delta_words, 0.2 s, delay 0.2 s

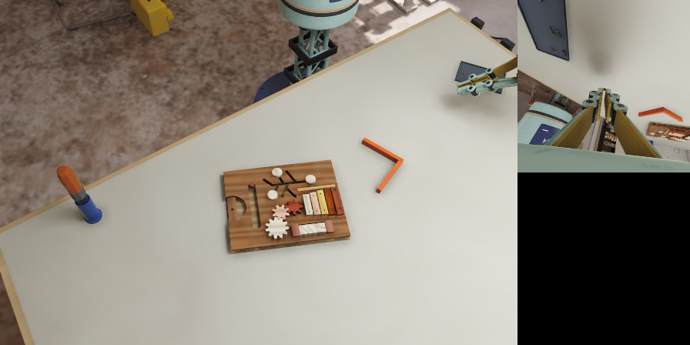R 602 1004 956, -63 73 27, -26 13 -96, 6. Base. Camera 1103, -1 83 55, 100 1 0

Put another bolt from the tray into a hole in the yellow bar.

R left 83 up 3 near 59 tipnear 1 ccw 1 tipright 11 close 5 B500500500
